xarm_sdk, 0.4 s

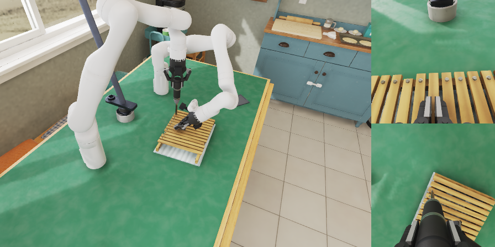R 278 92 264, 0 2 -100, 89 46 1, 36. L 334 -2 71, -70 -12 -70, -8 99 -10, 4. Camera 678 -801 889, -26 69 -67, 92 40 5
right.set_servo_cartesian([277.7, 92.3, 264.1, 179.4, -1.3, 117.5])
right.set_gripper_position(357)
left.set_servo_cartesian([334.3, -1.6, 71.5, -171.9, -45.0, 178.6])
left.set_gripper_position(37)

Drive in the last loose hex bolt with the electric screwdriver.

right.set_servo_cartesian([275.5, 95.0, 265.3, 179.4, -1.3, 130.5])
right.set_gripper_position(258)
left.set_servo_cartesian([334.0, -1.0, 65.5, -171.8, -44.7, 178.7])
left.set_gripper_position(68)
